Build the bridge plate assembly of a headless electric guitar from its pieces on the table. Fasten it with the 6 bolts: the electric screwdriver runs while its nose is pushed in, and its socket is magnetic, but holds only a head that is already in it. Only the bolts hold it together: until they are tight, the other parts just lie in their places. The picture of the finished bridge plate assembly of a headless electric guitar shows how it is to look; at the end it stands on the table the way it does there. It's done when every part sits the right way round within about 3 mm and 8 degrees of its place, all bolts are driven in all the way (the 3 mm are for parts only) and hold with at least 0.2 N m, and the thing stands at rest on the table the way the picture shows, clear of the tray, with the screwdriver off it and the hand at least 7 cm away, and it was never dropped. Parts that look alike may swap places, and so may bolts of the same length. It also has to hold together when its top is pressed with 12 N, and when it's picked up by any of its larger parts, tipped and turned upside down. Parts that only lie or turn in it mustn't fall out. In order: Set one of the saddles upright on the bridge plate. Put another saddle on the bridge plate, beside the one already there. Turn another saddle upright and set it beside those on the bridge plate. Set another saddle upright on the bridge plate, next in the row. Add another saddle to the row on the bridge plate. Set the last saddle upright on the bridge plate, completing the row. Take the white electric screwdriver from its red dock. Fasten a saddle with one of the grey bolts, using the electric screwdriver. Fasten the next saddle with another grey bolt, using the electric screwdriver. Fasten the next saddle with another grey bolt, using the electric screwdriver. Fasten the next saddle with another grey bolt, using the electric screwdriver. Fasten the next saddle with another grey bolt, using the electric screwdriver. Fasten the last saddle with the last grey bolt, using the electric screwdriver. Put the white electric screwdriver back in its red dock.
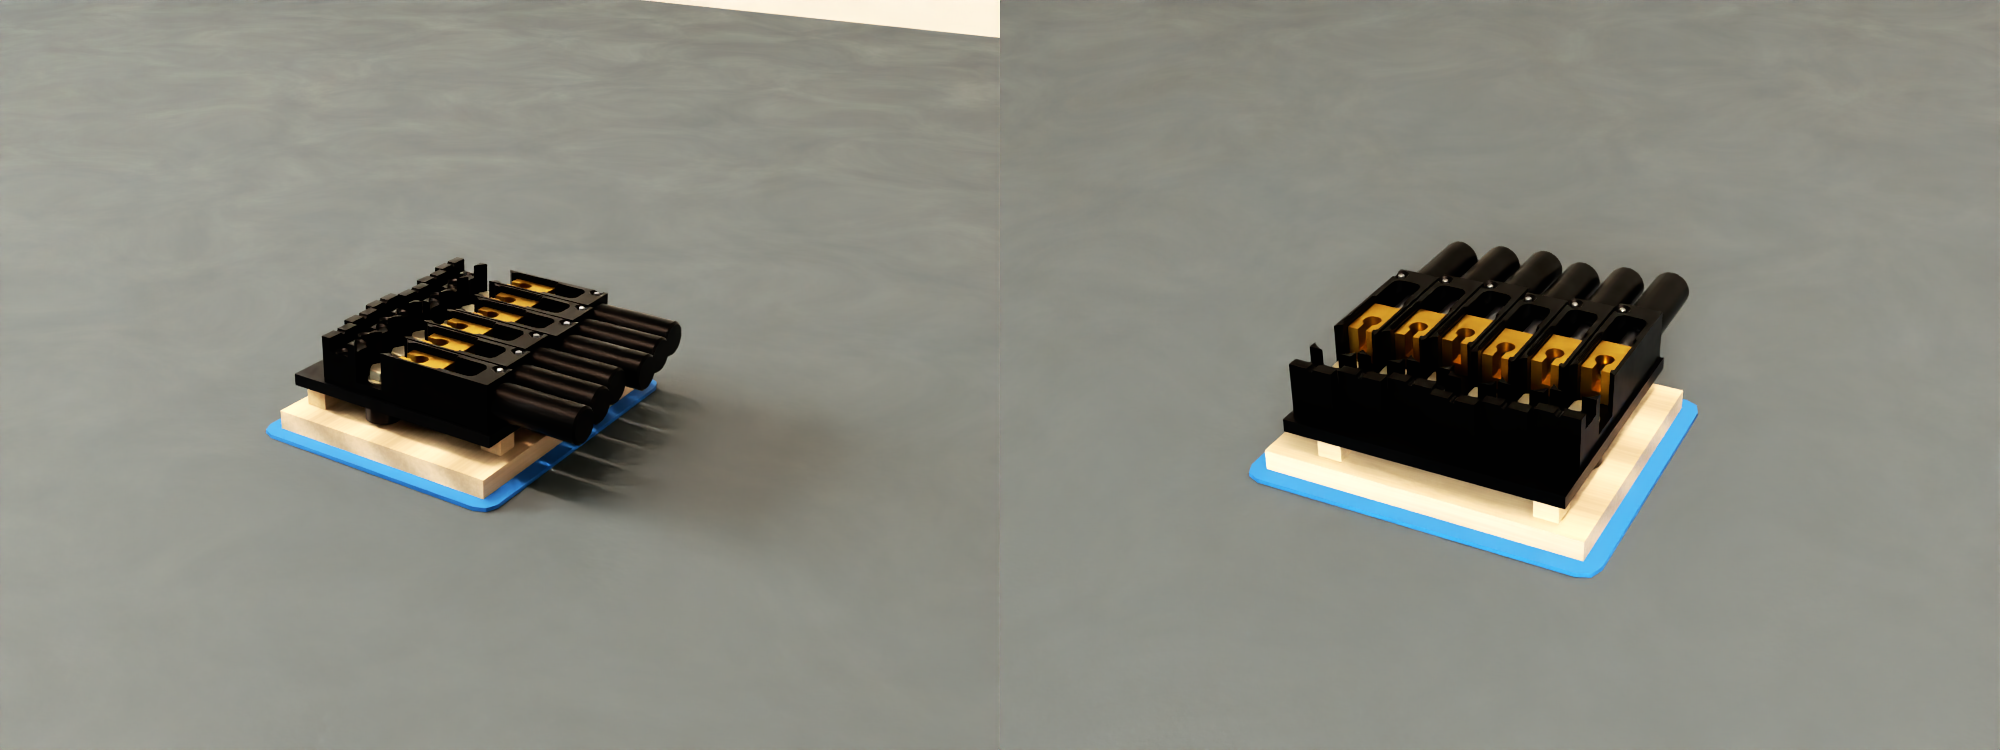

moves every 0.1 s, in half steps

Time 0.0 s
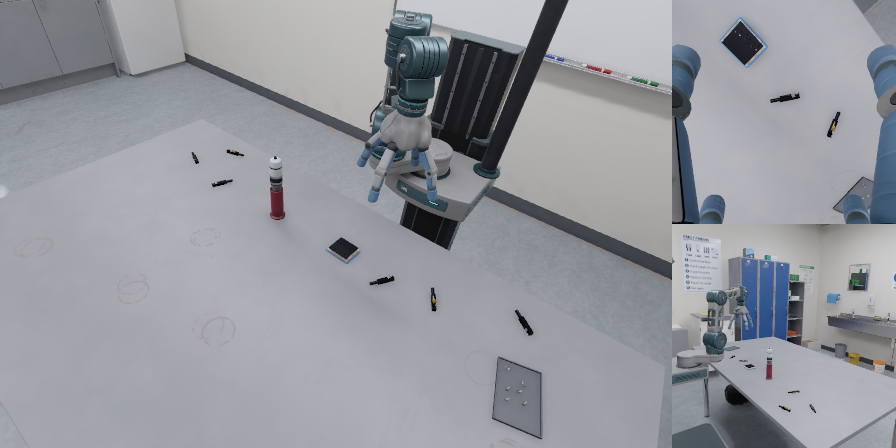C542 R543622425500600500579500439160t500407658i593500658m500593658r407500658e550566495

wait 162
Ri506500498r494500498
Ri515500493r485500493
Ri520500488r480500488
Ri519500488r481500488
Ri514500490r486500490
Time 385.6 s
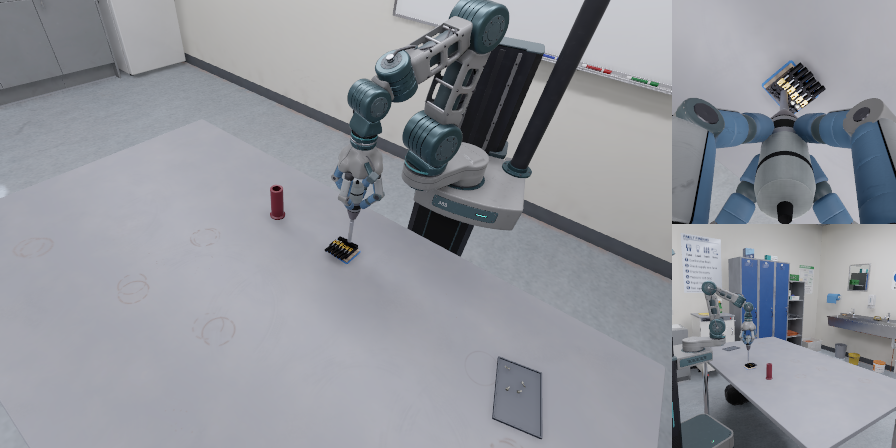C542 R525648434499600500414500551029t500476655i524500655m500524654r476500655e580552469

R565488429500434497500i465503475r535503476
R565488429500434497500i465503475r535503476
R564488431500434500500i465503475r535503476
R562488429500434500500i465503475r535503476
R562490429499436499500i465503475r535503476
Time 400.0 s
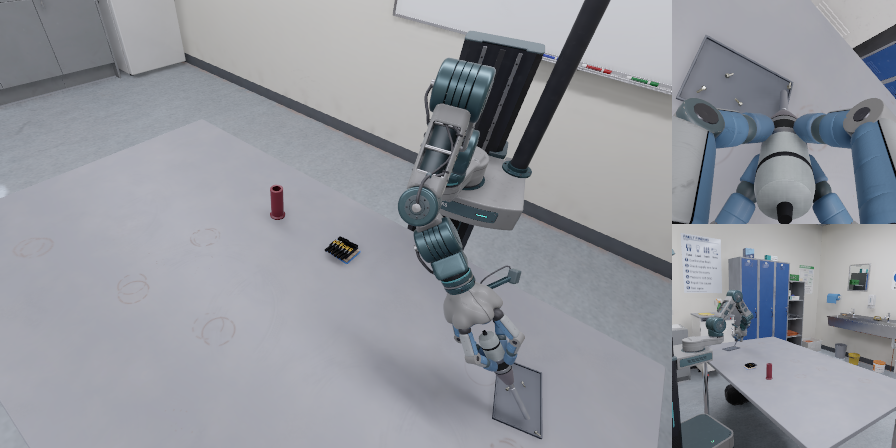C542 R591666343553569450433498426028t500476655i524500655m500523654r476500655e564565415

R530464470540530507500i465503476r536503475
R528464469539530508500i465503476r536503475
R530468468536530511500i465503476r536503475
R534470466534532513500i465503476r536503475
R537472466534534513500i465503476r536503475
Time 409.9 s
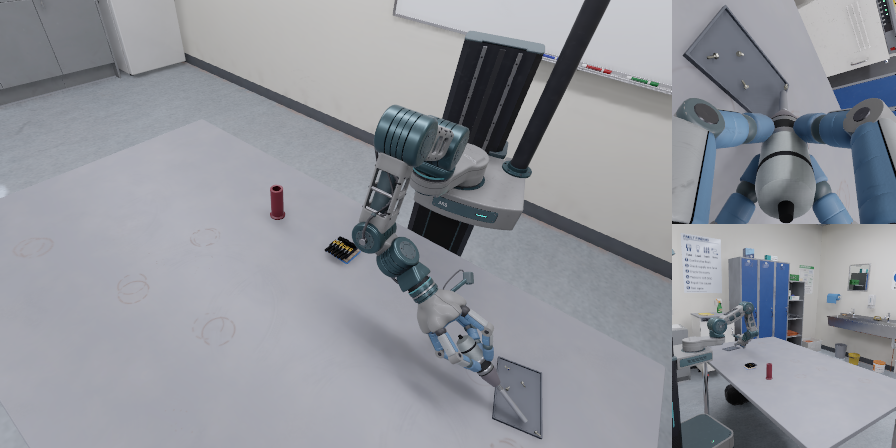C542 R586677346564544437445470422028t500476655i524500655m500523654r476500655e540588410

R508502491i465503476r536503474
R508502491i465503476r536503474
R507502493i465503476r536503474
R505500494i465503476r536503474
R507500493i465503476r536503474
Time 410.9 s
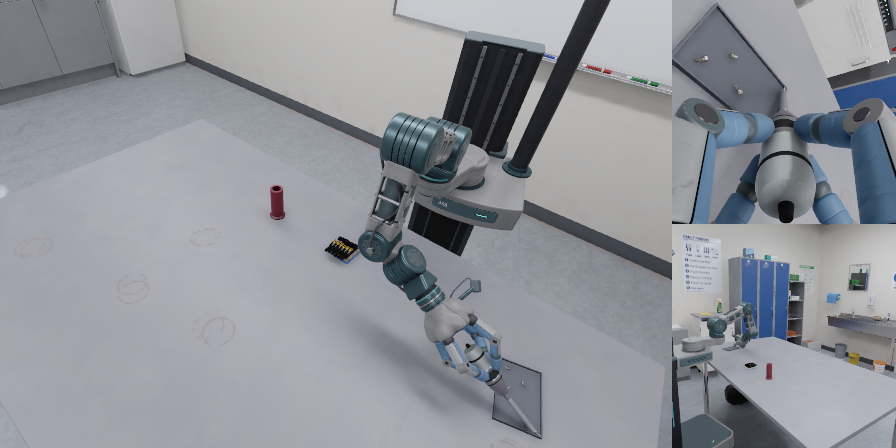C542 R590679343564544438445470422028t500476655i524500655m500523654r476500655e543589406

Ri465504476r536503474
R501500499i465504476r536503474
Ri465504476r536503474
R501500499i465504476r536503474
R501500499i465504476r536503474
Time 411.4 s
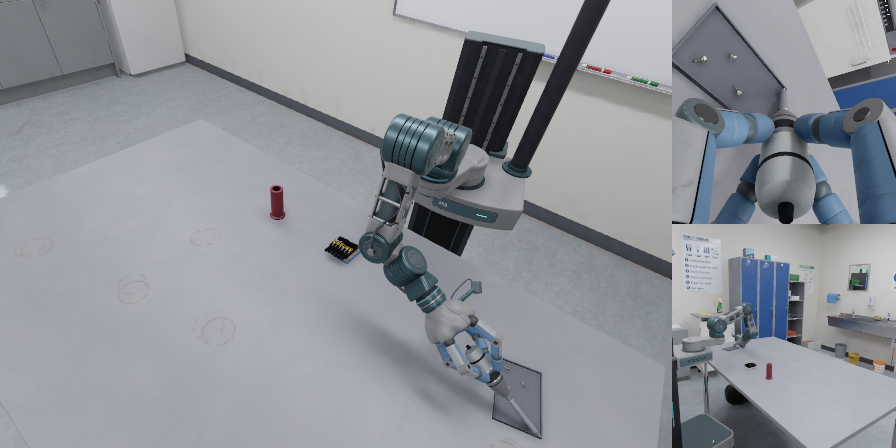C542 R590679342564544438445470422028t500476655i524500655m500523654r476500655e543590406

R503500500i465504476r536503474
R503500500i465504476r536503474
R501500499i465504476r536503474
R503500497i465504476r536503474
R500498500i465504476r536503474
Ri465504476r536503474
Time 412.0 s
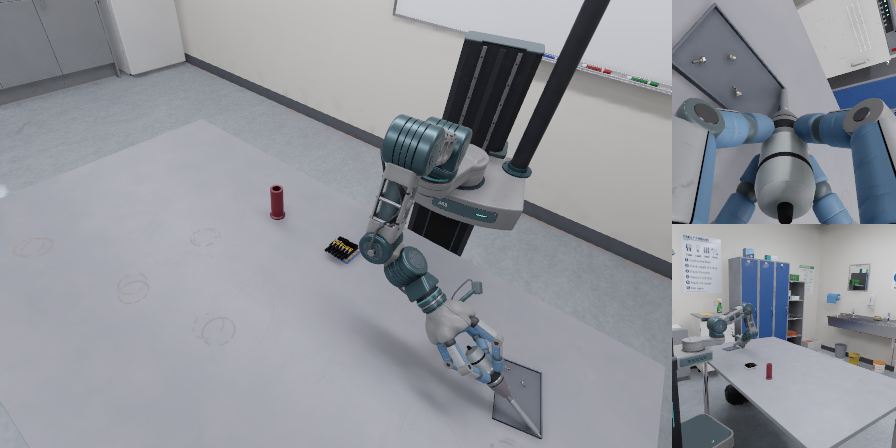C542 R590679342564544438445470422028t500476655i524500655m500523654r476500655e544590406

Ri465504476r536503474
Ri465504476r536503474
Ri465504476r536503474
Ri465504476r536503474
Ri465504476r536503474
Ri465504476r536503474
Ri465504476r536503474
Ri465504476r536503474
Ri465504476r536503474
Ri465504476r536503474
R500498497510508493500i465504476r536503474
R501498496527520473500i465504476r536503474
R501500499544530459500i465504476r536503474
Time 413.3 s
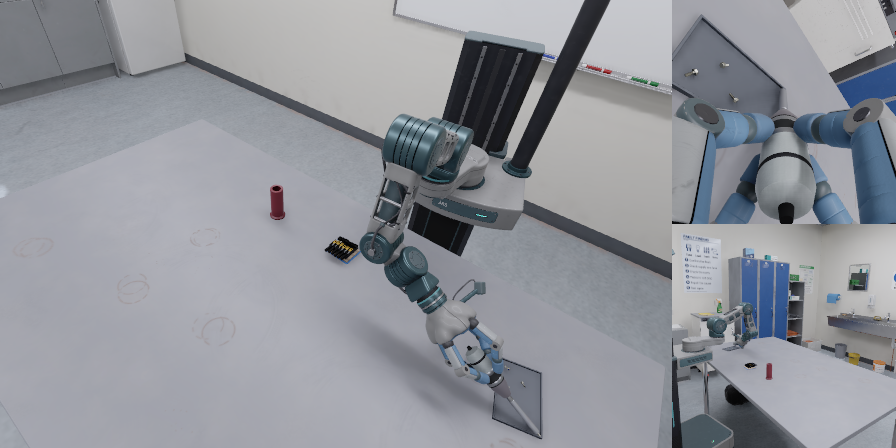C542 R590679342564544437438482424028t500476655i524500655m500523654r476500655e544590405

R501500499549534453500i465504476r536503474
R500500497549536453500i465504476r536503474
R501500499549536453500i465504476r536503474
R501500499546536453500i465504476r536503474
R501500499546536453500i465504477r536503474
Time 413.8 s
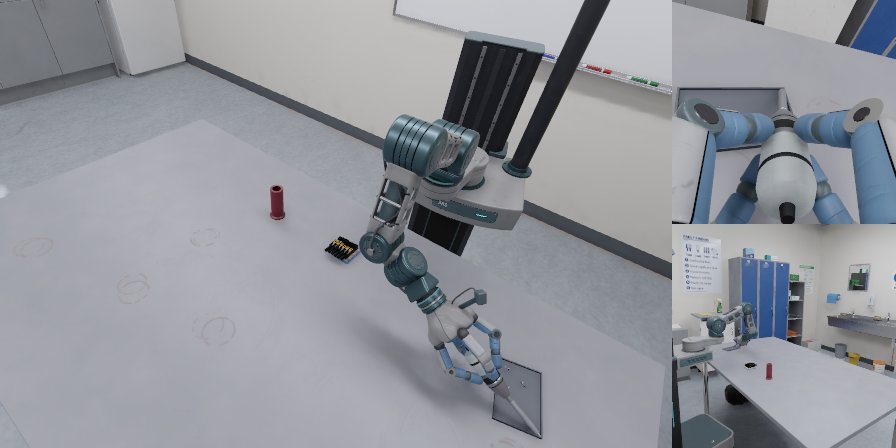C542 R590679342564544437424549457028t500476655i524500655m500523654r476500655e544590405

R501500499549534453500i465504476r536503474
R501500496549534453500i465504476r536503474
R500500497548536454500i465504476r536503474
R501500499548536454500i465504476r536503474
R504500498549536453500i465504476m499467479r536503474
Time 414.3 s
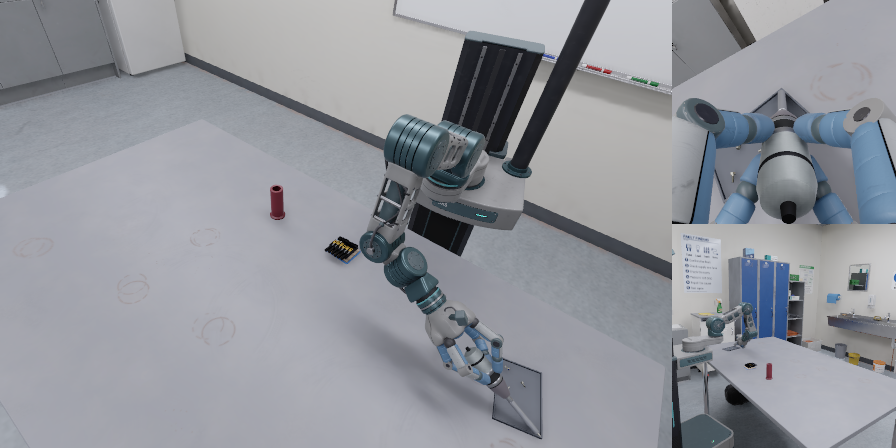C542 R590679342564545438449586510028t500476655i524500655m500523654r476500654e545590404

R503500497548536451500i465504476r536503474
R501500499546536453500i465504476r536503474
R501500499548534454500i465504476r536503474
R504500498540528463500i465504476r536503475
R503498497520516481500i465504476r536503475
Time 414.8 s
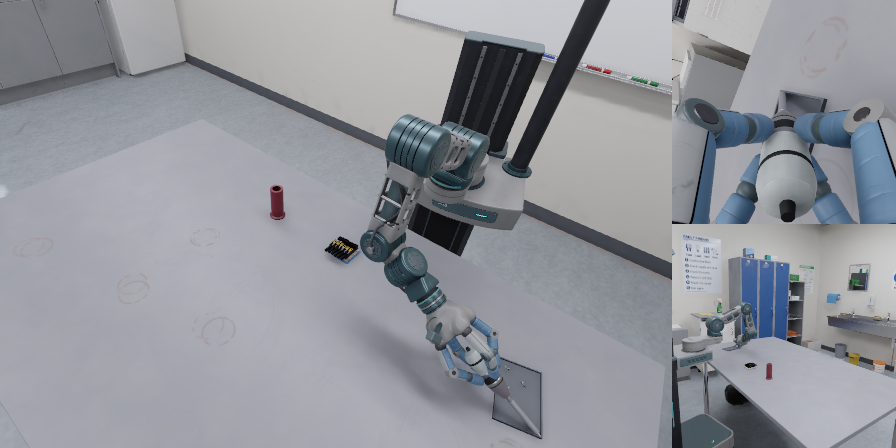C542 R590679342564545438493584554028t500476655i524500655m500523654r477500654e545590404

Ri465504476r536503475
R506498497i465504476r536503475
R506498497i465504476r535503475
Ri465504476r535503475
R503496500i465504476r535503475
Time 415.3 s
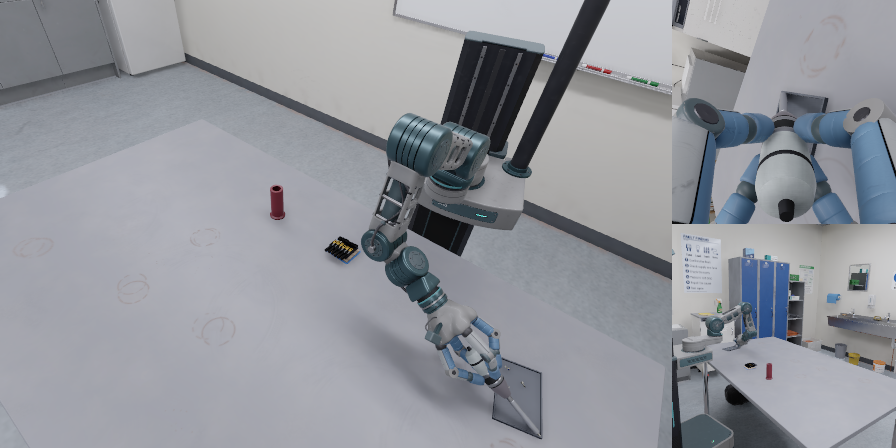C542 R590678341564545437494584555028t500476655i524500655m500523654r477500654e546589404

R499494504i465504476r536503475
R499482504502498507500i465504476r536503474
R506460497511496521500i465504476r536503474
R519444488520494532500i465504476r536503474
R529440480523492537500i465504476r536503474
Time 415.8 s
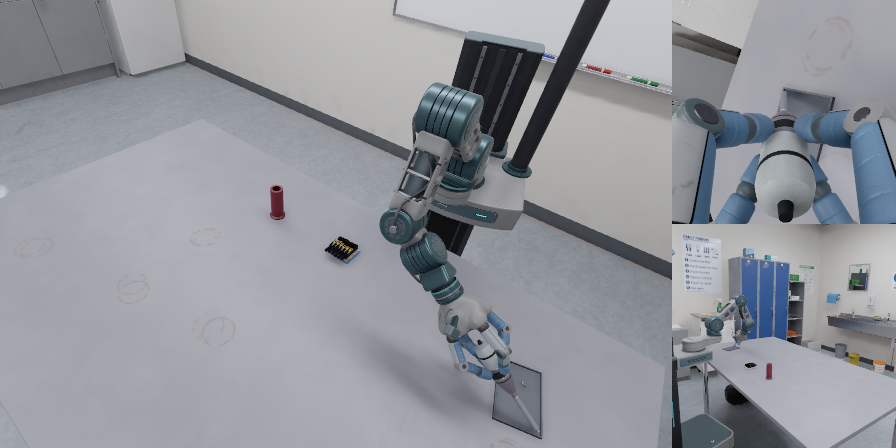C542 R593670341557561445479576562028t500476655i524500655m500523654r476500654e557575407

R532440475524490539500i465504476r536503474
R534442469526490540500i465504476r536503474
R538448464527490541500i465504476r536503474
R541452462527490541500i465504476r536503474
R542456460527488539500i465504476r536503474
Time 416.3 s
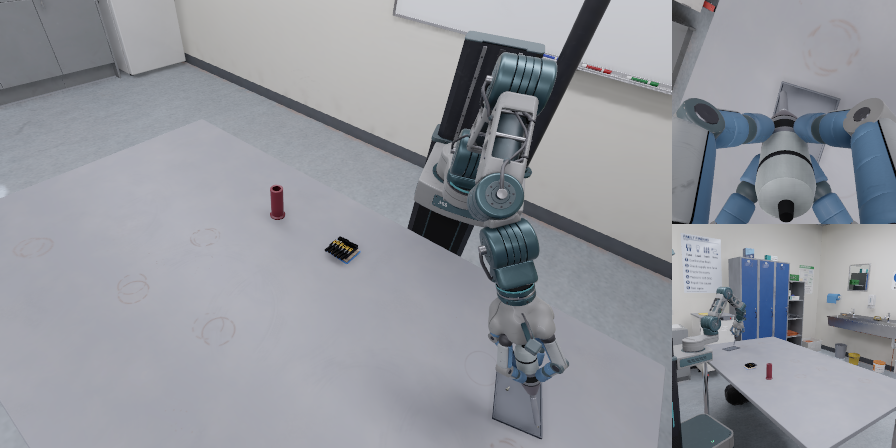C542 R602658333534589468449546573028t500476655i524500655m500523654r476500654e585561412

R544462459527488539500i465504476r536504474
R545470457528488537500i465504476r536504474
R549474456528486537500i465504476r536504474
R545478460527488533500i465504476r536504474
R538486467522490526500i465504476r536504474
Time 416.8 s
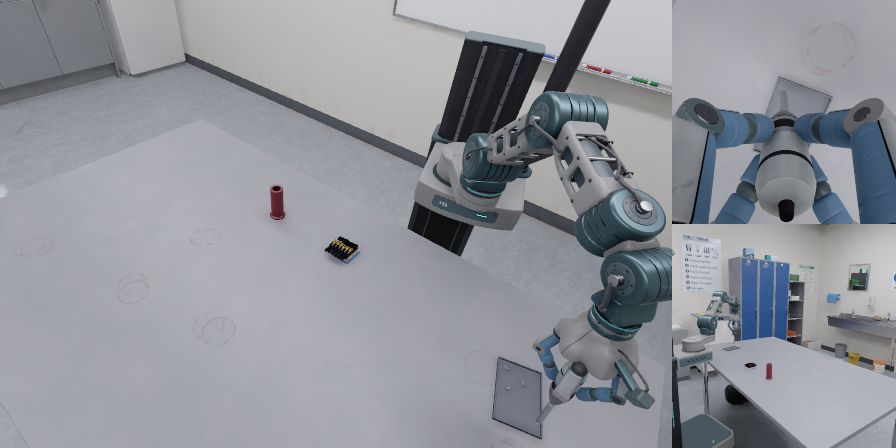C542 R611652324508599493433511574028t500476655i524500655m500523654r476500654e603570398

R527492479515494516500i465504476r536504474
R514496491506498508500i465504476r536504474
Ri465504476r536504474
Ri465504476r536504475
Ri465504476r536504475
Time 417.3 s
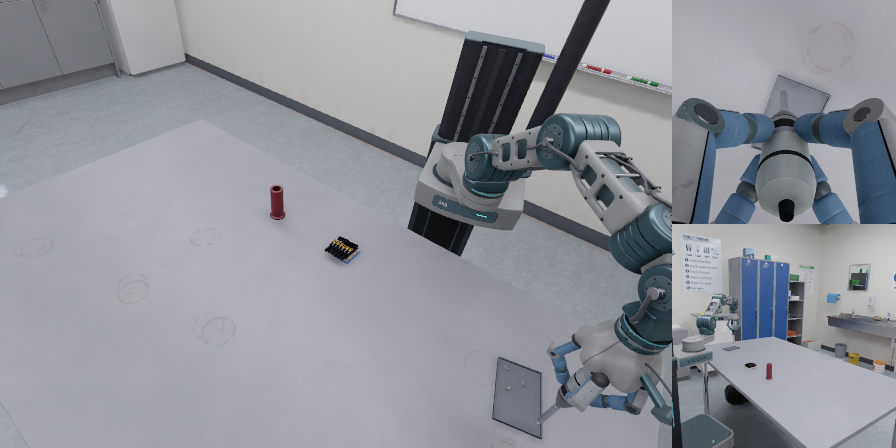C542 R615651321500600500431500572028t500476655i524500655m500523654r476500654e609576393

Ri465504476r536504475
Ri465504476r536504475
Ri465504476r536504475
Ri465504476r536504475
Ri465504476r536504475
Ri465504476r536504475
Ri465504476r536504475
Ri465504476r536504475
Ri465504476r536504475
Ri465504476r536504475
Ri465504476r536504475
Ri465504476r536504475
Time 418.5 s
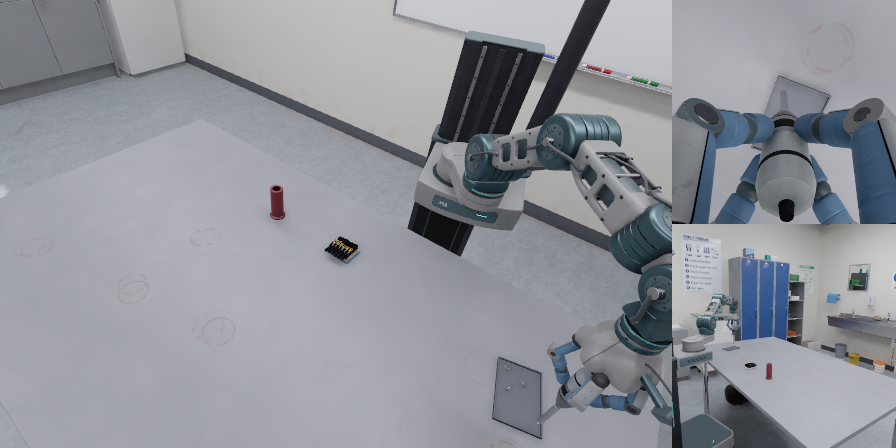C542 R615651321500600499431500572028t500476655i524500655m500523654r476500654e609576393

Ri465504476r536504475
Ri465504476r536504475
Ri465504476r536504475
Ri465504476r536504475
Ri465504476r536504475
Ri465504476r536504475
Ri465504476r536504475
Ri465504476r536504475
Ri465504476r536504475
Ri465504476r536504475
Ri465504476r536504475
Ri465504476r536504475
Ri465504476r536504475
Ri465504476r536504475
Ri465504476r536504475
Ri465504476r536504475
R499490501i465504476r536504475
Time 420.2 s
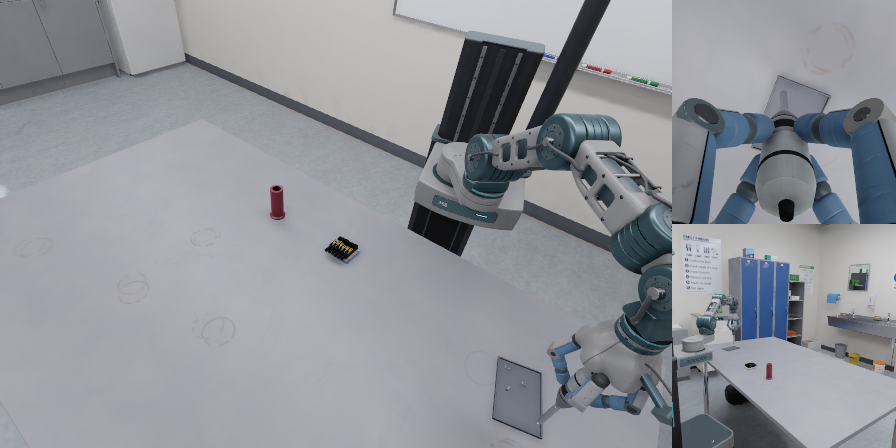C542 R615651321500600500431500572028t500476655i524500655m500523654r476500654e609576393

R496480504i465504476r536504475
R481474523i465504476r536504475
R461472551i465504476r536504475
R446474570500498500500i465504476r536504475
R441478576i465504476r536504475
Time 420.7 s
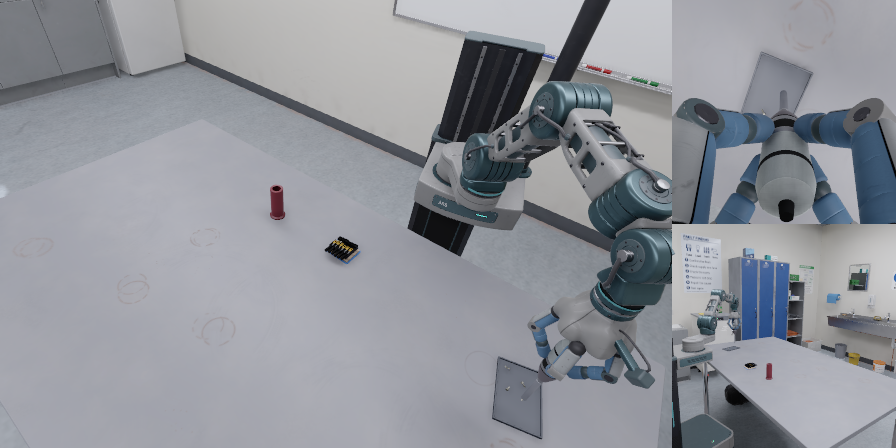C542 R607646330500600499430501572028t500476655i524500655m500523654r476500654e605567401

R439482575i465504476r536504475
R438484576503500500500i465504476r536504475
R438484579i465504476r536504475
R440484578i465504475r536504475
R440484578i465504475r536504475e467474568
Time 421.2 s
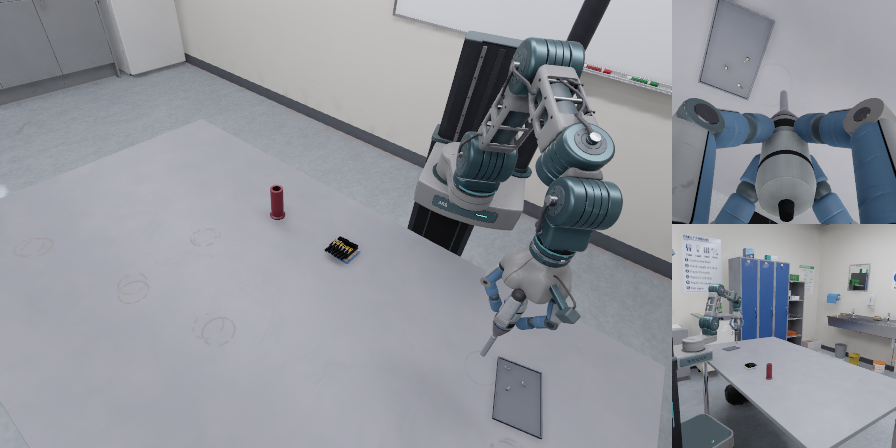C542 R590642353500600499430501571028t500476655i524500655m500523654r476500654e597556420

R438484579i465504476r536504475
R438486579i465504476r535504475
R441488579i465504475r535504475
R441490579i465504475r535504475
R438492579i465504475r535504475
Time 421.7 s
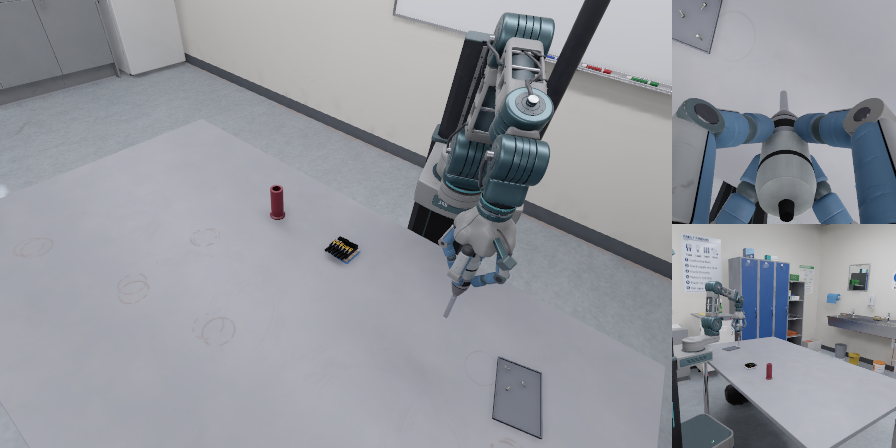C542 R573639374500600499430501571028t500476655i524500655m500523654r476500654e591551439

R437494578501498501500i465504475r535504475
R438496576i465504475r535504475
R438496576i465504475r535504475
R440498578i465504475r535504475
R440500578i465504475r535504475
